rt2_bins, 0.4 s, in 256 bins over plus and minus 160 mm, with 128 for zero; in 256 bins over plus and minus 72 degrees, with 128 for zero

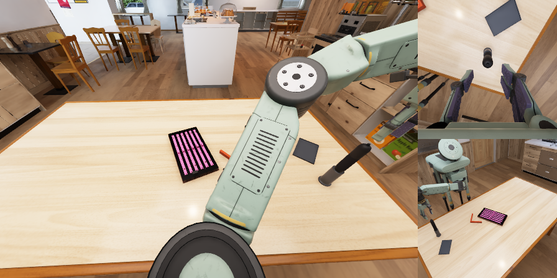R 506 -509 291, 0 0 -100, 36 -93 0, 56. Base. Head -2 45. Camera 237 -3 550, 71 -2 -71, -4 -100 0

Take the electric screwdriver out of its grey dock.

0 129 130 117 128 128 128 135 128 128 128 128 128
